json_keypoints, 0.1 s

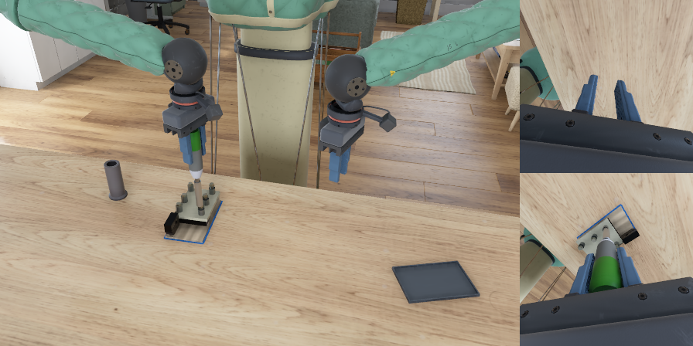R 625 -11 206, -4 0 -100, 94 -34 -4, 31. L 589 295 185, 0 0 -100, 94 -34 0, 26. Base. Camera 1413 334 721, -81 -21 -55, -24 97 0
{"right": {"points": [629.6, -11.3, 326.4, 600.9, -2.6, 207.4, 649.0, -20.2, 205.6]}, "left": {"points": [589.7, 295.1, 305.4, 611.0, 287.1, 185.3, 567.4, 303.0, 185.5]}, "base": [0.0, 0.0, 0.000]}

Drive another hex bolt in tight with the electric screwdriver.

{"right": {"points": [629.4, -11.2, 326.1, 615.7, -8.1, 206.5, 634.5, -15.0, 205.9]}, "left": {"points": [589.8, 294.9, 305.5, 611.1, 287.1, 185.4, 567.5, 302.9, 185.6]}}
